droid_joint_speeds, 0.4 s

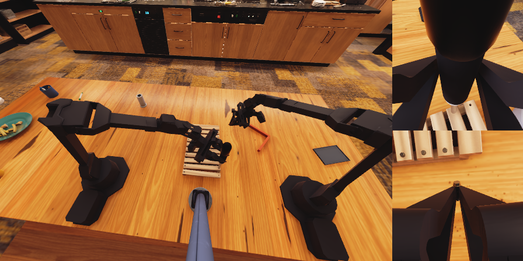R joints 38 15 98 23 54 117, 380 -135 98, -1 40 -92, 100 -1 -1, 2. L joints 68 17 101 82 37 78, 146 -82 167, -31 -84 -45, -94 35 0, 29. Camera -87 8 659, 58 6 -81, 11 -99 0

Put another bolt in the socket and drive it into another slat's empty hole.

[0.42, 0.17, -0.13, 0.15, -0.11, -0.11, 1.00, 0.00, 0.00, 0.01, 0.03, -0.01, -0.01, 0.63]
